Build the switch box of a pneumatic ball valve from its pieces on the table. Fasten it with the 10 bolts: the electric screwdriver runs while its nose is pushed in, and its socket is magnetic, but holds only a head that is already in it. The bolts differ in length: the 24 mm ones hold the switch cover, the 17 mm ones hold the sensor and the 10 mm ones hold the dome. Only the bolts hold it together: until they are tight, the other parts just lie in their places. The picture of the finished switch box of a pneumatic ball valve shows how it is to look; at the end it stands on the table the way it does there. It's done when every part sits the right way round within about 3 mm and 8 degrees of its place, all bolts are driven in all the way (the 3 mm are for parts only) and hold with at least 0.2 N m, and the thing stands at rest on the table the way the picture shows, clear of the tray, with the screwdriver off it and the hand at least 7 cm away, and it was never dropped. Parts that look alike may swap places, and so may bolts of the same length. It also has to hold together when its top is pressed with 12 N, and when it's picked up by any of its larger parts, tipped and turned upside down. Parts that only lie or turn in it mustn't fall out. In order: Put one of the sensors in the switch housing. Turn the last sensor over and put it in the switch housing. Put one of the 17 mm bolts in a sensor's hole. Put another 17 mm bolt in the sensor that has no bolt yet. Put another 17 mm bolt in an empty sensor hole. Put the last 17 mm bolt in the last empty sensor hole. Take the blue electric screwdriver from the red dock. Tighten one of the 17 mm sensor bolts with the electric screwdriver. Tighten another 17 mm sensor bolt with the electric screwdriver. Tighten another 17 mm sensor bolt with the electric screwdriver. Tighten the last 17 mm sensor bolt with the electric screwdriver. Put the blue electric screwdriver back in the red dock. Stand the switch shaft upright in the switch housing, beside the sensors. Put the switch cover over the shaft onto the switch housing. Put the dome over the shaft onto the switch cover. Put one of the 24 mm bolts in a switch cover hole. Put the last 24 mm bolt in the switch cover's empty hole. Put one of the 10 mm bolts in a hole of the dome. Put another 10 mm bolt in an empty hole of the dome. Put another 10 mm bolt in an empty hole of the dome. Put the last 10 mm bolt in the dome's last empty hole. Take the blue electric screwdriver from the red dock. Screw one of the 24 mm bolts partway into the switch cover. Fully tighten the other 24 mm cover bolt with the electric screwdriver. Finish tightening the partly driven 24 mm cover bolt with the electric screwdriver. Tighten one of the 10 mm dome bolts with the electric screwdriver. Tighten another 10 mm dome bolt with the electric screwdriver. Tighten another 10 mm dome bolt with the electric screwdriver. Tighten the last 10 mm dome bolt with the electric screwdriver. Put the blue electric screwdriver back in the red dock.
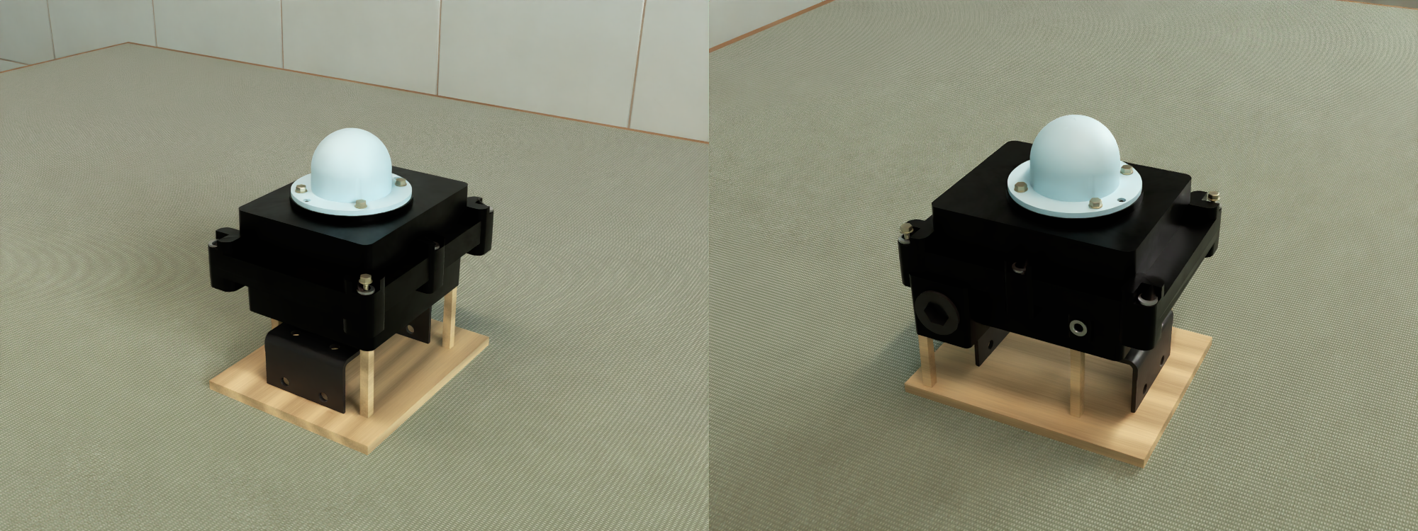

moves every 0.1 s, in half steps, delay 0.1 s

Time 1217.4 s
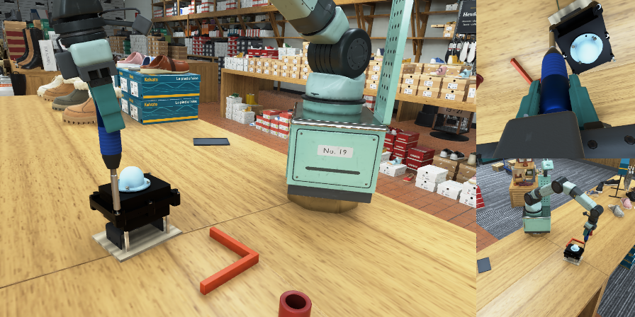C518 R452529383519598511451500587034e501446425

hold
hold
hold
hold
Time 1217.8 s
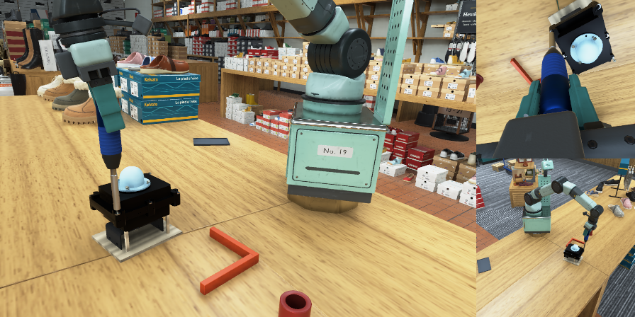C518 R452529383519598511451500587034e501446425

hold
hold
hold
hold
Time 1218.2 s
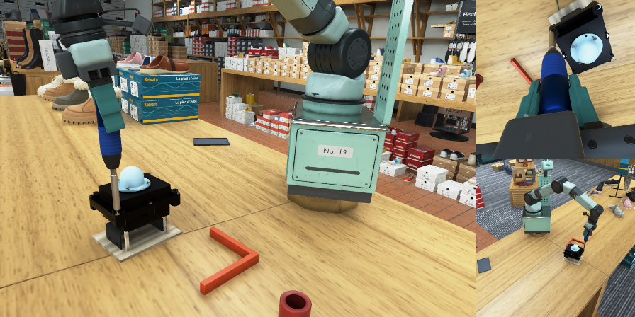C518 R452529383519598511451500587034e501446425

hold
hold
hold
hold
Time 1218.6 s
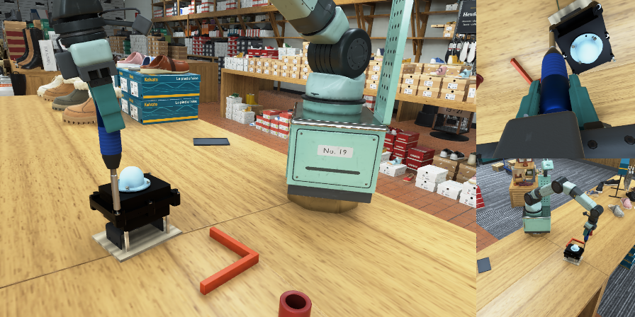C518 R452529383519598511451500587034e501446425

hold
R500498500
R500496500
R500494500
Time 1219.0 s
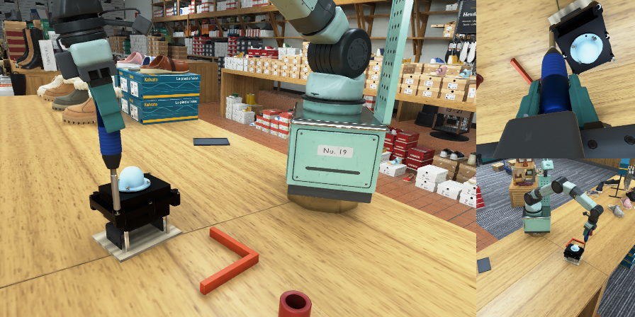C518 R452529383519598511451500587034e501446425

R500490500
R500486500
R500484500
R500482500
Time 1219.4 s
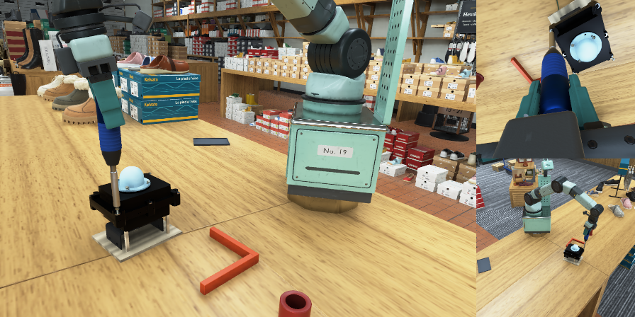C518 R452527383519598511451500587034e501445426

R495476504
R489476509
R480478518
R473484527
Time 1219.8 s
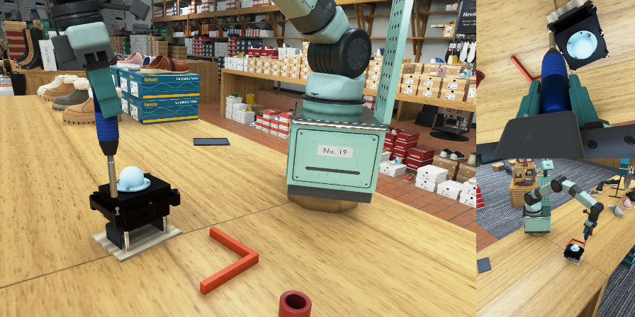C518 R450523384519598511451500587034e501444426

R467488540
R465494549
R472496556
R480498562
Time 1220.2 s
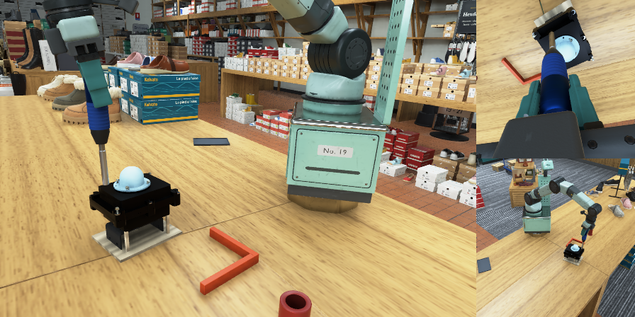C518 R444521393519598511451500587034e499445430

R489498563
R498500565
R509500563
R518498562
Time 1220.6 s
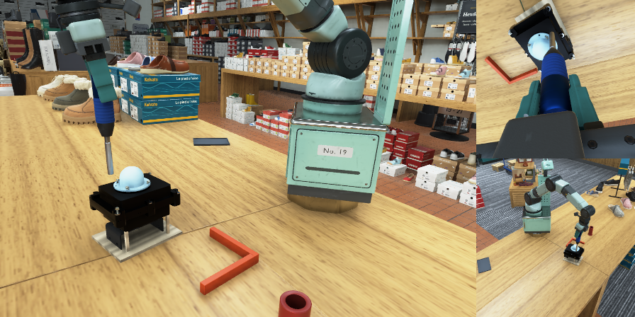C518 R442521407519598511451500587034e499440437

R525496555500502500500
R530496551
R534498542
R533502533
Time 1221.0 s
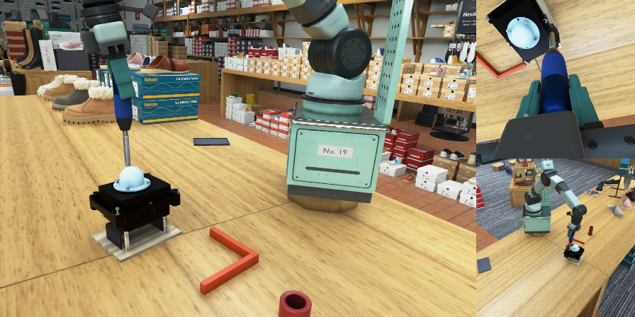C518 R447521418519598510451500587034e503433444

R527506524
R520510514
R513512509
R507516505
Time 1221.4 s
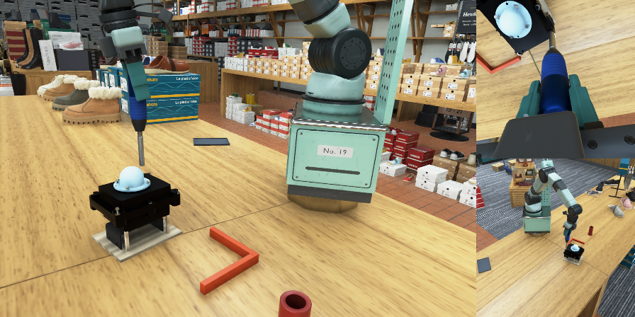C518 R453523423519598511451500587034e507428447

R503516502
R502512501
R500506500
hold
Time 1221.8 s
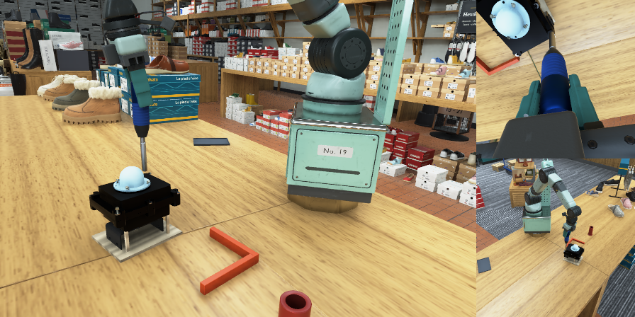C518 R453526423519598511451500587034e507429447

hold
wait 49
R502500501
R505500503
R505500506
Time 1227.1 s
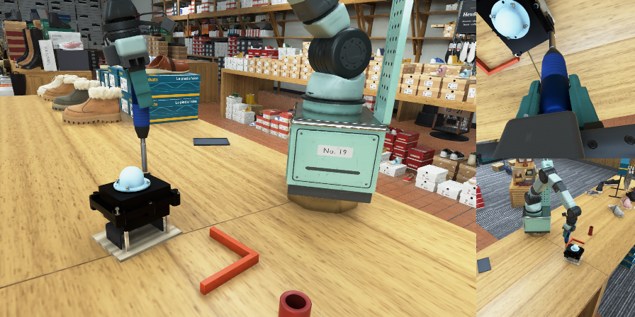C518 R453527423519598511451500587034e507429447

R505502506
R505502506
R507502505
R507500505
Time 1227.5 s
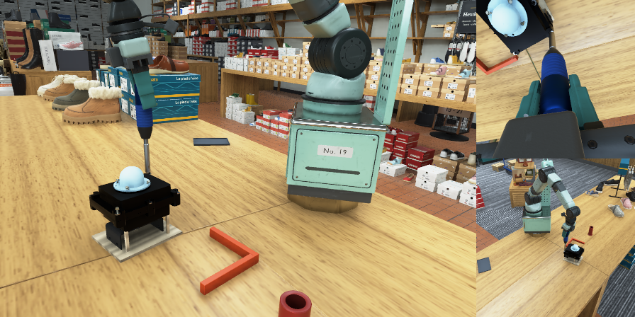C518 R455527424519598511451500587034e507428448

R503500502
R502500501
R500502500
hold
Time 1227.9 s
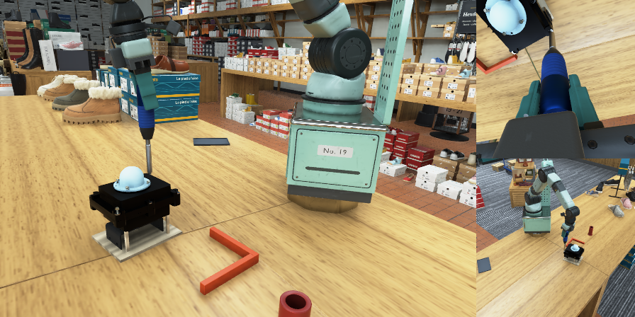C518 R456528425519598511451500587034e508428448

R500500500
R500500500
hold
R500502500
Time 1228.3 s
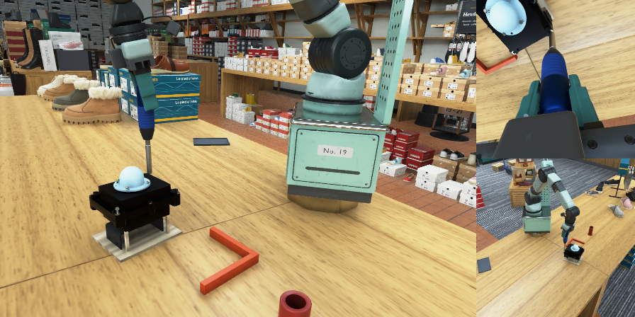C518 R456528425519598511451500587034e508428448

hold
R500500500
hold
hold
